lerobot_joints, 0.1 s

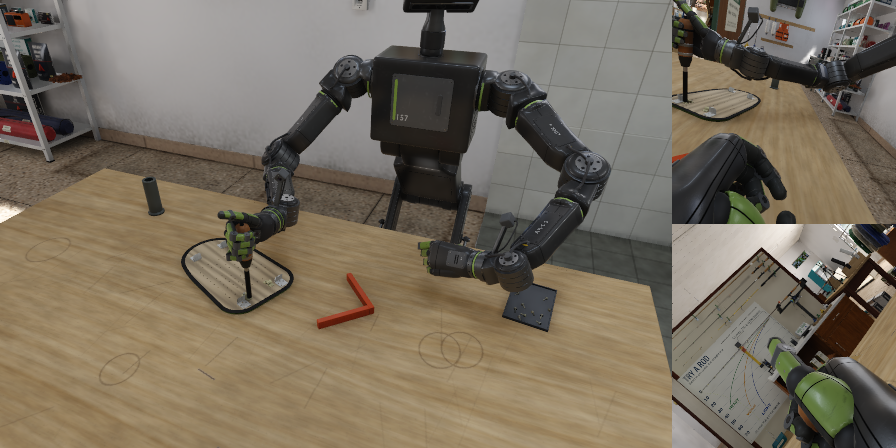R joints 42 30 -48 80 128 34 1, 709 -187 200, 81 58 6, 57 -81 15, 0, tips 66 95 80, 21 37 73, 6 31 64, -11 31 67, -29 45 74. L joints 68 41 -92 66 -26 80 128, 409 134 79, -73 -39 -57, -32 92 -22, 3, tips 17 -34 106, 18 -60 108, 6 -44 74, -10 -40 66, -21 -39 60. Torso joints 364. Base. Camera 1330 255 728, -78 -32 -54, -38 93 0
{"right_j1.pos": 41.5, "right_j2.pos": 29.7, "right_j3.pos": -47.8, "right_j4.pos": 79.6, "right_j5.pos": 128.2, "right_j6.pos": 34.3, "right_j7.pos": 1.4, "right_grip.pos": 0, "right_thumb_x.pos": 66.4, "right_thumb_y.pos": 94.7, "right_thumb_z.pos": 79.5, "right_index_x.pos": 21.3, "right_index_y.pos": 36.6, "right_index_z.pos": 73.0, "right_middle_x.pos": 5.6, "right_middle_y.pos": 31.1, "right_middle_z.pos": 63.9, "right_ring_x.pos": -10.9, "right_ring_y.pos": 31.0, "right_ring_z.pos": 67.2, "right_little_x.pos": -28.8, "right_little_y.pos": 45.1, "right_little_z.pos": 74.2, "left_j1.pos": 67.9, "left_j2.pos": 41.0, "left_j3.pos": -91.7, "left_j4.pos": 66.3, "left_j5.pos": -25.8, "left_j6.pos": 80.4, "left_j7.pos": 127.5, "left_grip.pos": 3, "left_thumb_x.pos": 17.5, "left_thumb_y.pos": -33.8, "left_thumb_z.pos": 106.1, "left_index_x.pos": 18.2, "left_index_y.pos": -60.1, "left_index_z.pos": 108.0, "left_middle_x.pos": 6.0, "left_middle_y.pos": -43.9, "left_middle_z.pos": 73.8, "left_ring_x.pos": -9.7, "left_ring_y.pos": -40.1, "left_ring_z.pos": 65.7, "left_little_x.pos": -21.5, "left_little_y.pos": -38.9, "left_little_z.pos": 59.6, "t1.pos": 364.0, "forward.pos": 0.0, "left.pos": 0.0, "turn_left.pos": 0.0}

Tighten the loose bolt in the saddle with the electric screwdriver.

{"right_j1.pos": 41.3, "right_j2.pos": 29.6, "right_j3.pos": -47.6, "right_j4.pos": 79.4, "right_j5.pos": 127.3, "right_j6.pos": 34.2, "right_j7.pos": 2.2, "right_grip.pos": 0, "right_thumb_x.pos": 64.1, "right_thumb_y.pos": 95.4, "right_thumb_z.pos": 80.6, "right_index_x.pos": 21.4, "right_index_y.pos": 37.8, "right_index_z.pos": 70.2, "right_middle_x.pos": 5.3, "right_middle_y.pos": 33.4, "right_middle_z.pos": 60.7, "right_ring_x.pos": -11.6, "right_ring_y.pos": 32.6, "right_ring_z.pos": 64.0, "right_little_x.pos": -28.8, "right_little_y.pos": 44.9, "right_little_z.pos": 72.7, "left_j1.pos": 67.9, "left_j2.pos": 41.0, "left_j3.pos": -91.7, "left_j4.pos": 66.2, "left_j5.pos": -25.8, "left_j6.pos": 80.4, "left_j7.pos": 127.5, "left_grip.pos": 3, "left_thumb_x.pos": 17.5, "left_thumb_y.pos": -33.8, "left_thumb_z.pos": 106.1, "left_index_x.pos": 18.1, "left_index_y.pos": -59.9, "left_index_z.pos": 107.9, "left_middle_x.pos": 5.7, "left_middle_y.pos": -44.0, "left_middle_z.pos": 73.4, "left_ring_x.pos": -9.8, "left_ring_y.pos": -40.3, "left_ring_z.pos": 65.1, "left_little_x.pos": -21.5, "left_little_y.pos": -38.9, "left_little_z.pos": 59.2, "t1.pos": 364.0, "forward.pos": 0.1, "left.pos": 0.1, "turn_left.pos": 0.0}
